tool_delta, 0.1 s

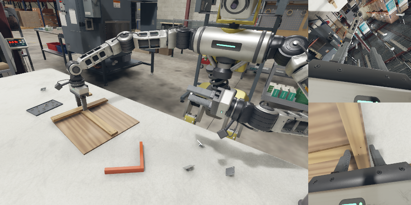R -367 444 738, 0 100 0, -75 0 66, 50. L 133 225 478, -86 -8 51, -28 -76 -58, 56. Base. Camera 481, 2 48 88, 100 -4 0

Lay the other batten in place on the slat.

R498504481499500496504 L500500500 B500500500
